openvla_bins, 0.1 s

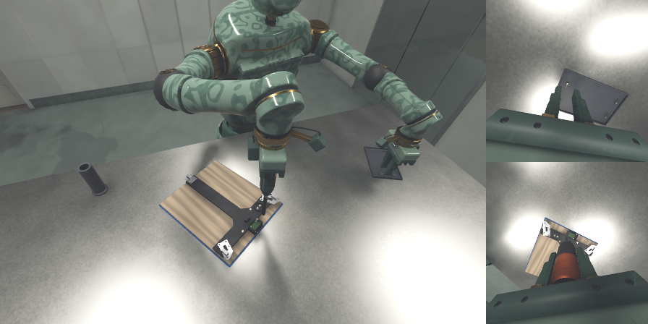R 54 39 554, -1 68 74, 0 74 -68, 35. L 477 20 814, -1 68 74, -3 -74 68, 22. Base. Camera 643, 0 -68 -73

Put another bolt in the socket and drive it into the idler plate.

127 129 129 128 128 128 59 128 128 128 128 128 128 50 128 128 128
